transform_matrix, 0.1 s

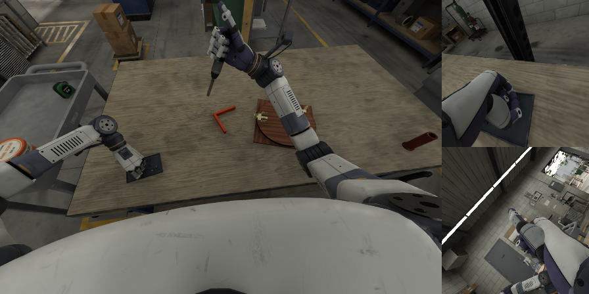R 531 -36 422, -52 77 37, 85 44 29, 0, tips 67 95 79, 22 38 70, 6 33 62, -11 31 61, -28 39 70. L 368 325 9, -18 15 -97, 69 72 -2, 0, tips 17 -40 106, 19 -53 108, 7 -44 70, -10 -40 62, -21 -39 56. Base. Camera 116 -9 609, 49 -6 -87, -13 -99 0
right matrix: -0.059 0.849 -0.525 0.531 -0.470 0.440 0.765 -0.036 0.881 0.292 0.373 0.422; gripper: 0.000; thumb: 0.067 0.095 0.079; index: 0.022 0.038 0.070; middle: 0.006 0.033 0.062; ring: -0.011 0.031 0.061; little: -0.028 0.039 0.070
left matrix: -0.696 0.694 -0.181 0.368 0.679 0.719 0.147 0.325 0.233 -0.021 -0.972 0.009; gripper: 0.000; thumb: 0.017 -0.040 0.106; index: 0.019 -0.053 0.108; middle: 0.007 -0.044 0.070; ring: -0.010 -0.040 0.062; little: -0.021 -0.039 0.056
base: 0.000 0.000 0.000

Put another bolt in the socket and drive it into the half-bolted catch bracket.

right matrix: -0.062 0.848 -0.526 0.530 -0.468 0.441 0.766 -0.036 0.881 0.294 0.370 0.423; thumb: 0.064 0.096 0.080; index: 0.022 0.039 0.066; middle: 0.006 0.036 0.057; ring: -0.012 0.033 0.057; little: -0.028 0.040 0.068
left matrix: -0.696 0.695 -0.181 0.369 0.679 0.719 0.148 0.324 0.233 -0.020 -0.972 0.012; thumb: 0.018 -0.043 0.104; index: 0.019 -0.050 0.106; middle: 0.007 -0.044 0.066; ring: -0.010 -0.041 0.059; little: -0.021 -0.039 0.054
